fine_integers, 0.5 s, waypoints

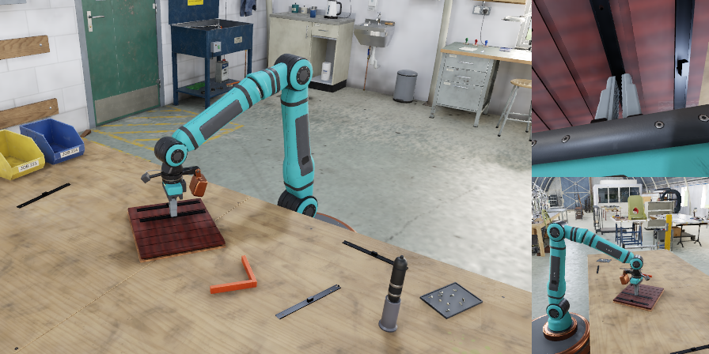R 631 -189 43, 0 -1 -100, -58 -81 1, 7. Base. Camera 1671 808 858, -77 -47 -43, -54 84 5
63104,-18902,4314,29844,-9616,-26,676,0,0,0

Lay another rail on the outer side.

63099,-18905,3905,29829,-9623,11,0,0,-3,0
